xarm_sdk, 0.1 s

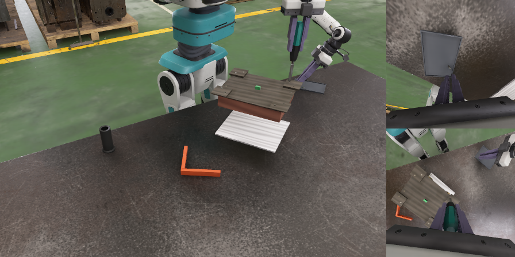R 526 -66 328, 0 -1 -100, 67 74 0, 27. L 434 242 44, -40 -31 -86, 60 -80 1, 8. Base. Camera 1045 -1125 802, -56 58 -59, 72 69 0
right.set_servo_cartesian([526.5, -65.5, 327.5, -179.9, 0.4, 138.2])
right.set_gripper_position(178)
left.set_servo_cartesian([434.3, 241.7, 44.0, 179.7, 30.2, 36.9])
left.set_gripper_position(53)
base.move(0.0, 0.0, 0.0)

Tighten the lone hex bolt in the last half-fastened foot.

right.set_servo_cartesian([526.3, -65.5, 327.6, -179.9, 0.4, 138.1])
right.set_gripper_position(0)
left.set_servo_cartesian([434.1, 242.0, 43.6, 179.6, 30.1, 36.9])
left.set_gripper_position(60)
base.move(0.0, -0.1, 0.0)
